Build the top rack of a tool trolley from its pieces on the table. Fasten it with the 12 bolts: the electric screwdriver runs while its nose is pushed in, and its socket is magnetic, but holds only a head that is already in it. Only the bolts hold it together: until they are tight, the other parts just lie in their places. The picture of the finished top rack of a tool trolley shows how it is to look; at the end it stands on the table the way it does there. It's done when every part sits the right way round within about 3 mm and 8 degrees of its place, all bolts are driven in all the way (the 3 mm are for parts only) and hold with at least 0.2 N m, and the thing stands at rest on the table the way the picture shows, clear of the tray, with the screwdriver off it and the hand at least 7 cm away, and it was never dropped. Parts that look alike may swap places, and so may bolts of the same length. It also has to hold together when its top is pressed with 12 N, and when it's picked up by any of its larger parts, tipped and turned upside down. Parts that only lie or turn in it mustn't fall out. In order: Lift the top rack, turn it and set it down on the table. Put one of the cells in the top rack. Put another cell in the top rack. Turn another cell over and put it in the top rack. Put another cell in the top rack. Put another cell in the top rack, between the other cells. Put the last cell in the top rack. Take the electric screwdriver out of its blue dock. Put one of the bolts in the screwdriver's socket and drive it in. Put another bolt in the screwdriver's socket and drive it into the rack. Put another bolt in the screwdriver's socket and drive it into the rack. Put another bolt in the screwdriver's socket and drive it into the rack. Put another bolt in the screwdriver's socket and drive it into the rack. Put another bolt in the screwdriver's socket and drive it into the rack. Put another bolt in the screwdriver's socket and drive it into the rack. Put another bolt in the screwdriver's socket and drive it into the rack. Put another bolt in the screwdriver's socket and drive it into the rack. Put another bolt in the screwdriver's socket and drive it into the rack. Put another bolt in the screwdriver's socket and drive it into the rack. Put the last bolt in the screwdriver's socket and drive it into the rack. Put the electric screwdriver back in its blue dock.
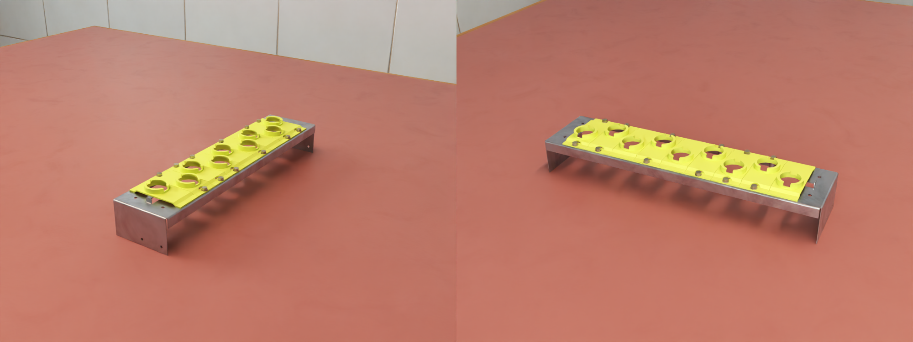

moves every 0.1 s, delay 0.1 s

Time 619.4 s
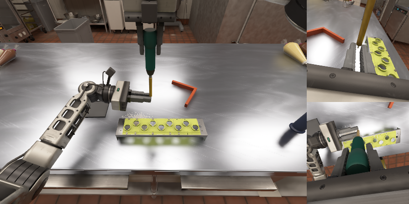C546 R496541341499600502600501499035e555503301 L497584341599512499499500400014e421588273 E500545

R500494500 L494501498500500501497
R501493500 L492501495500500502500
R504494497 L496503489500500506500
R509498495 L502504482500500509500
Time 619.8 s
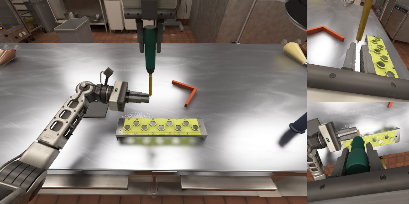C546 R496539341499600502600501499035e555502301 L494584340599514499499500400010e419588272 E500545

R516504490 L513506474500500513500e492502489
R524510485 L522508469500500516500
R532513481 L527507466500500517500
R536516479 L528508465500500517500
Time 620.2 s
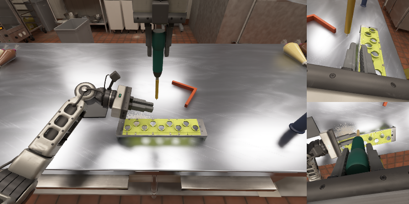C546 R503542337499600503600501499035e565503300 L499587329595532499499500400010e415588268 E500545

R533516480 L526508469500500515500
R527516484 L522509476500500513500
R518514489 L517510483500501509500
R511511493 L513510490500501505500
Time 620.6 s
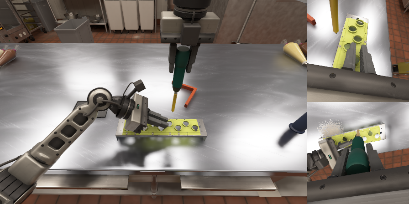C546 R517549329499600503600501499035e582508297 L510591316585553499499500400010e415588269 E500545

R505507497 L508510495
R501504500 L504509498
R500502500 L502506499500500500500
R500500500 L501503500
